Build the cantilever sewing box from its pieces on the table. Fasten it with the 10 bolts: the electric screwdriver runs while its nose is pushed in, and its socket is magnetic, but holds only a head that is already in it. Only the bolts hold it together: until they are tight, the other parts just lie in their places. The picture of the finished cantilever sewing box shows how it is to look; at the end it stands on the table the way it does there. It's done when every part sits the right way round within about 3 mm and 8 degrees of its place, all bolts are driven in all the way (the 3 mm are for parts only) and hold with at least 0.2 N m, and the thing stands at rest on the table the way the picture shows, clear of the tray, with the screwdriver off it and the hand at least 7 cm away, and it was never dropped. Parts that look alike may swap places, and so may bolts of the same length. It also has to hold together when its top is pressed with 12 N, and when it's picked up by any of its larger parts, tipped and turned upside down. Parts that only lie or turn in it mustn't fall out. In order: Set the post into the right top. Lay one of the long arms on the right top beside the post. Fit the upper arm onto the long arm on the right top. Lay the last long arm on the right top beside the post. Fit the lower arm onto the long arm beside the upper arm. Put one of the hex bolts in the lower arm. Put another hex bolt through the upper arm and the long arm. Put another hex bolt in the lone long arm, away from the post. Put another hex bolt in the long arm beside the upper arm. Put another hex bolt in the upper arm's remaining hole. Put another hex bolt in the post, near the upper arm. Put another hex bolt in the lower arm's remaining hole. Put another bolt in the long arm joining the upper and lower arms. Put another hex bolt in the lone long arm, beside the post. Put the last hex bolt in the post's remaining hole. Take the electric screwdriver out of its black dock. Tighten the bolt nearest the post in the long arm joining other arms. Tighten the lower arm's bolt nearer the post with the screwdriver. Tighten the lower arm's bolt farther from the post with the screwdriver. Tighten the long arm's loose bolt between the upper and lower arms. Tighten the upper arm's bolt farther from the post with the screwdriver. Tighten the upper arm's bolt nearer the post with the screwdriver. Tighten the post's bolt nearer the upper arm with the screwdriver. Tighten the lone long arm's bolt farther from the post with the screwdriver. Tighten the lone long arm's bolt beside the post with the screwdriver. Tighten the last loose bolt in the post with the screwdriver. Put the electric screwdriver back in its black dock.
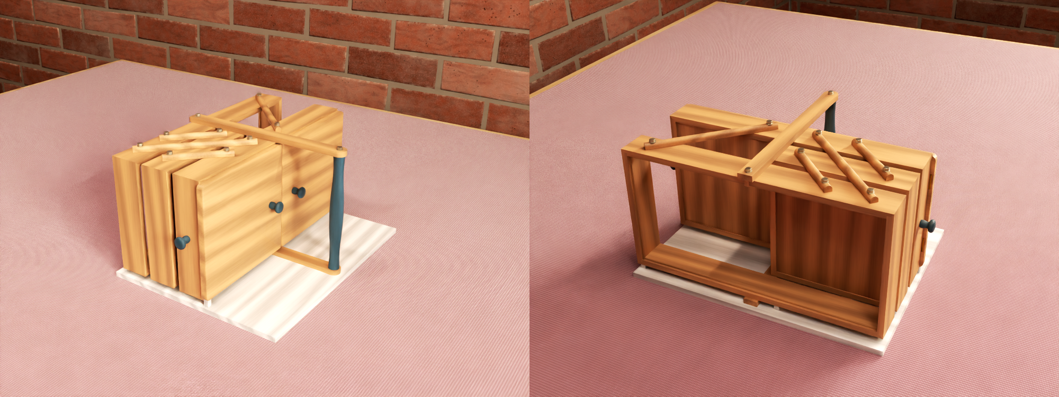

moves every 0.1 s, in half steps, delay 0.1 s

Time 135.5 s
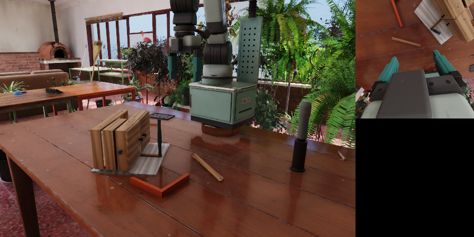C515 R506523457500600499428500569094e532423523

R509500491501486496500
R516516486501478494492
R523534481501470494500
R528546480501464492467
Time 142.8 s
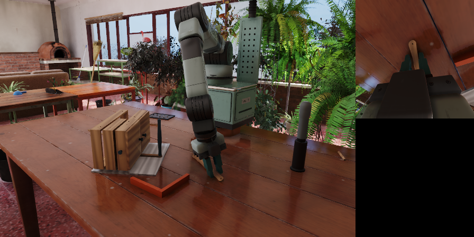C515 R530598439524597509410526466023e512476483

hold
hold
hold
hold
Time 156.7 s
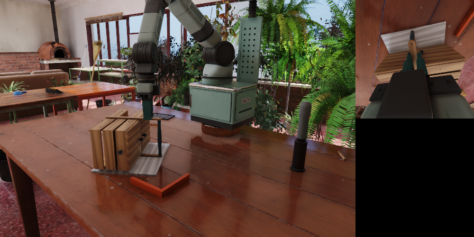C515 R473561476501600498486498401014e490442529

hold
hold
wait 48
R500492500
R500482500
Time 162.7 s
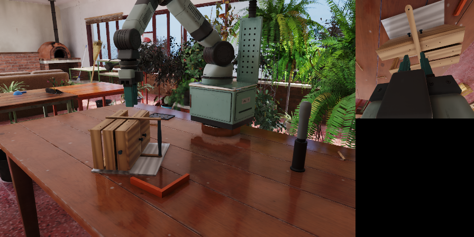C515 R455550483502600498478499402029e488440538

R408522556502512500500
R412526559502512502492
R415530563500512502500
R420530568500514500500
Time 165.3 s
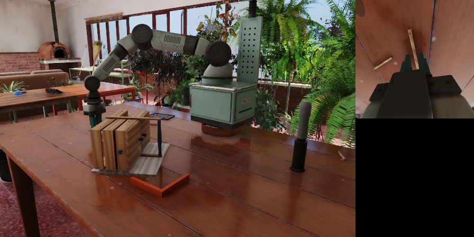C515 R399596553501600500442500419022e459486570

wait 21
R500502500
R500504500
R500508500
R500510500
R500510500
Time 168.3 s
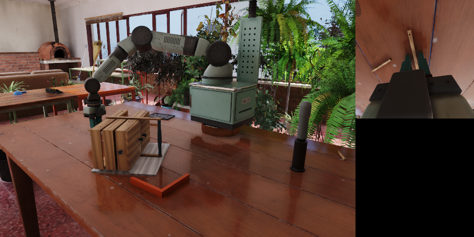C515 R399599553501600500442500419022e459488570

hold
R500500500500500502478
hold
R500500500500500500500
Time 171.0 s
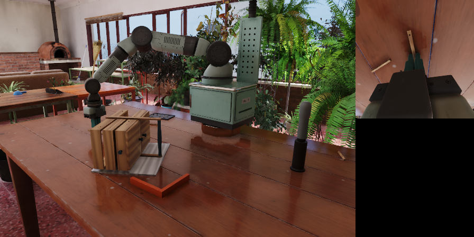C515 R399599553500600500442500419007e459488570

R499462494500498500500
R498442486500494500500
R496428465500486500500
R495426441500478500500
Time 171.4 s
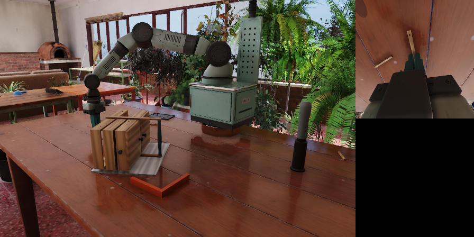C515 R399592551500600500443500418007e460482570

R497428418500472500500
R501434409500468500500
R505444408500466498500
R509450404500466500500
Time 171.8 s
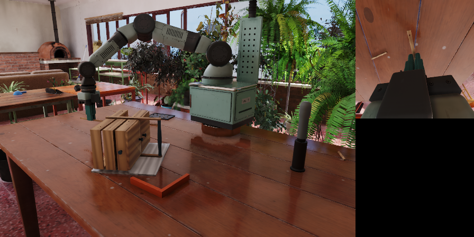C515 R399577537500600500459500409007e462475563

R516452399500466500500
R522454404500468500500
R527456405500468500500
R534458404500466500500
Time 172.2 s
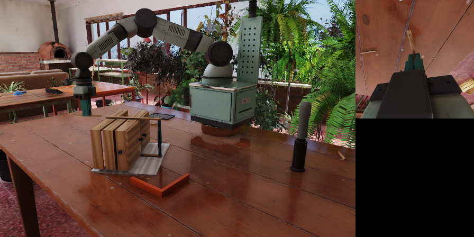C515 R402568517500600500482500402007e464471554

R541460407500466500500
R547462408500466500500
R553462409500466500500
R557466412500466498500
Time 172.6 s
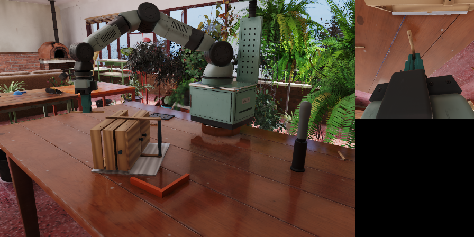C515 R410559498500600500506500400007e467466545

R562466415500466500500
R565468421500466500500
R573472423500464500500
R577476425500464498500
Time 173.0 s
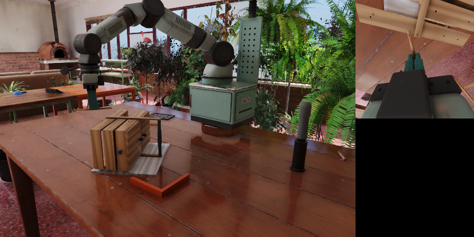C515 R423552481499600500530501404007e472461537

R580486432500466498500
R576496441500468500500
R562518457500474500500
R548536469500480500500
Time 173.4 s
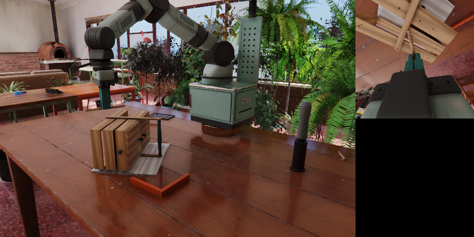C515 R437549468500600501549501413007e477457530

R527544486
R513544494498496500500
R502534500
R500524500
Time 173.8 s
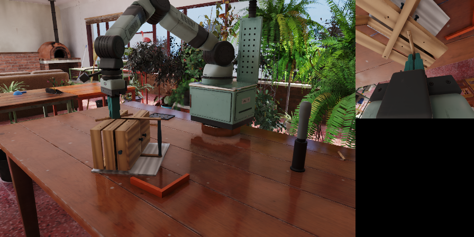C515 R446557463500600501560501420007e477459527

R498512500500500500500
hold
hold
R500500500
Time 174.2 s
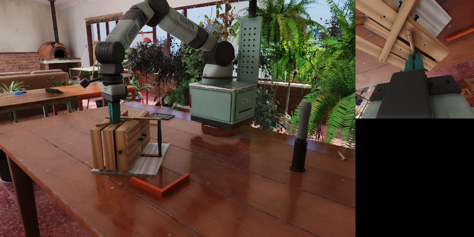C515 R446560463500600500560500420007e476461526

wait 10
R500500500502500500500
hold
R500502500502500502500
R500504500502500502500
R500504500
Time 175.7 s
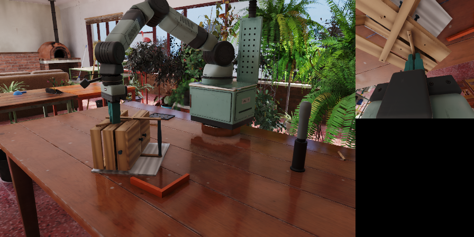C515 R446560463499600501560501420007e477461526

R500504500
hold
R500502500
hold
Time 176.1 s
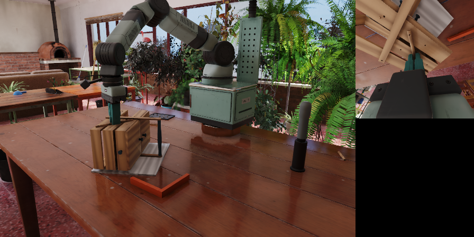C515 R446561463499600502560502420007e477462525

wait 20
R500500500500500500514
R500500500500500500509
hold
hold
hold
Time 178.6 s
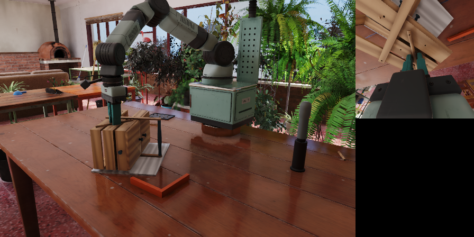C515 R446561463499600502560502420016e477462525

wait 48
R500494500
R500484500
R500466500
R499444504500502500500
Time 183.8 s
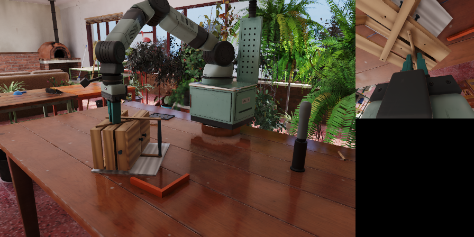C515 R446559463499600502560502420016e477461526

R498432512500508500500
R494434527500516500500
R491450543500524500500
R489466555500532500500
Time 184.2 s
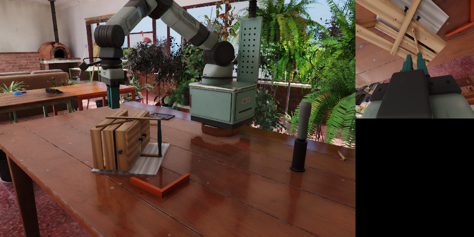C515 R445546467499600502553502415016e480454530

R488482563500536500500
R487494565500538500500e503476543
R485502566500538500500
R485508566500538500500
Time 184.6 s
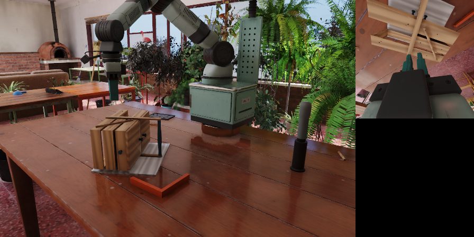C515 R442543479499600501530502405016e482447538

R487512565500538500500
R487514565500540500500
R488516563500540500500
R486516563500538500500
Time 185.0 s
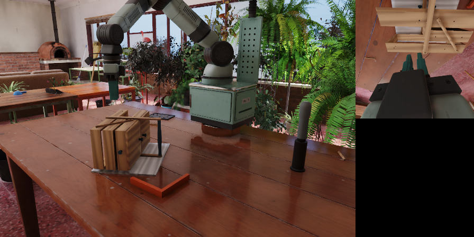C515 R439545492499600502503502400016e483443545

R486518563500538500500
R486520561498538500500
R486522561500540500500
R484522560500538502500
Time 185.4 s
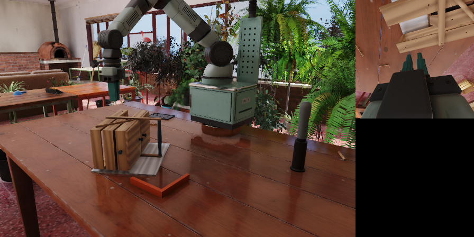C515 R436549505500600501476500403016e483442550

R484524560500538502500
R484524560500538500500
R484526558500538500500
R482528560500540500500
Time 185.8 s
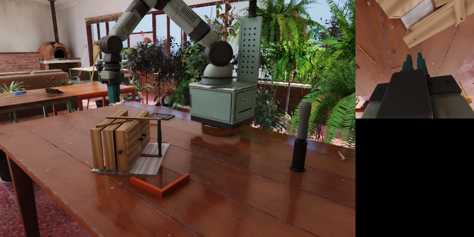C515 R433554517499600501451500413016e482442554

R482528560500538500500
R484528558500538500500
R484528560500538500500
R483530558500538500500
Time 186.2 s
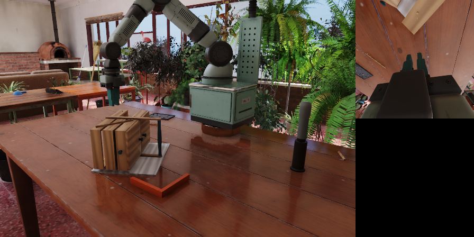C515 R429560529500600501429500430016e480444557

R481530558500538500500
R480532560500540500500
R480530560500540500500
R480532560500538500500
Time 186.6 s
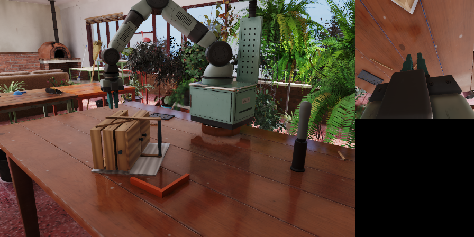C515 R425566541500600500412500452016e477447561

R478534559500538500500
R479536557500538502500
R479538557500538500500
R478538559500538500500
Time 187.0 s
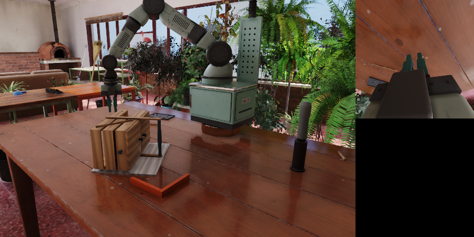C515 R421573553500600500403500477016e473452565

R476540561500538500500
R476544561500538500500
R476550559500538500500
R479552555500534500500
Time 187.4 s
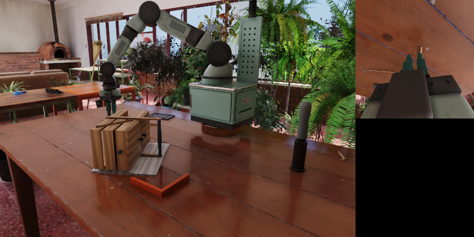C515 R416582565501600500400501505016e469460570

R482556546500528500500
R489556529500518500500
R494546513502508502500
R499532506
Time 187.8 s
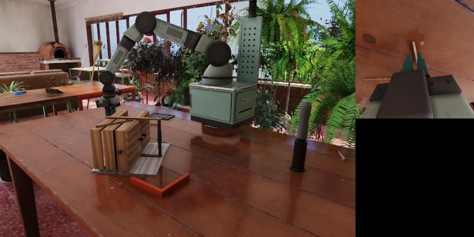C515 R413593573501600500402501522016e465470574

R498516502
R500508500500500500500
hold
hold
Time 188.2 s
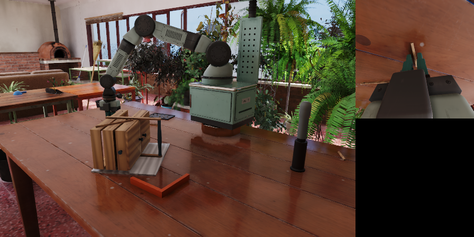C515 R413596574500600500403500522016e463474574

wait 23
R500504500
R500508500
R502510498
R504506499
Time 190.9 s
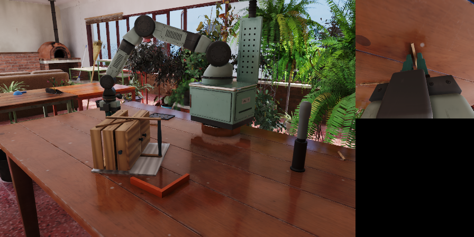C515 R413597574500600500403500522016e463474574

R509504497
R512500498
R514500498
R514498498
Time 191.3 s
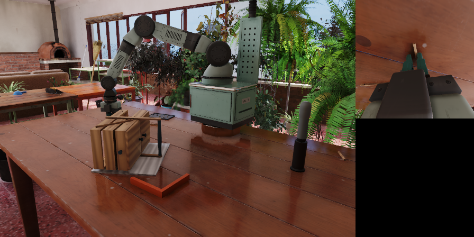C515 R414598573500600500403500522016e463474574

R513500496
R515502496
R513502496
R513500496
